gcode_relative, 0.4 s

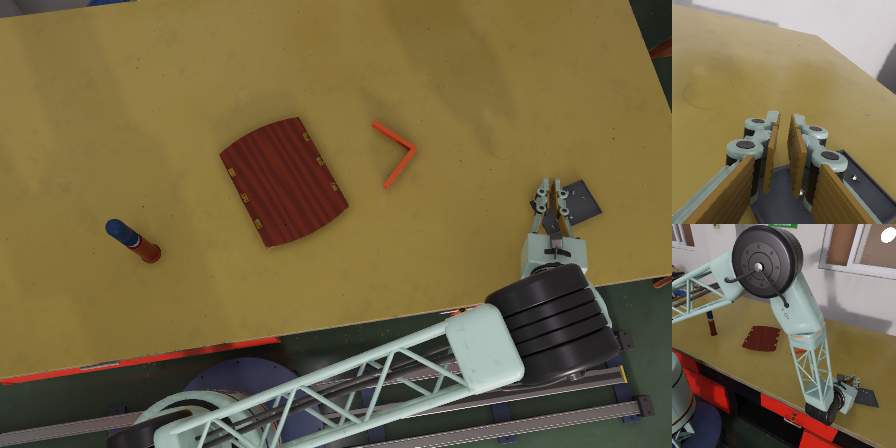R 487 -866 55, 89 -33 -31, -30 -94 13, 11. Base. Camera 107 -308 1235, 30 -3 -95, -14 -99 -1

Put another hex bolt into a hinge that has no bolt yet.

G91 G1 X-15.0 Y-42.2 Z-10.0 A5.0 B-3.8 C-8.7 S10.9
